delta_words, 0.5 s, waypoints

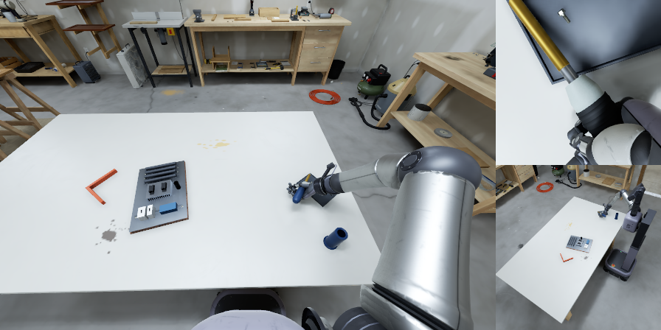R 182 601 405, -82 19 54, 7 97 -24, 0, tips 14 54 98, 18 61 105, 4 33 102, -11 49 102. Base. Head 0 50. Camera 1412, 0 76 65, 100 0 0

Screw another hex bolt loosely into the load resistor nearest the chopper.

R left 1 up 4 tipaway 3 cw 2 tipleft 5t501517489i500495500m501494497r500501500 B500500500
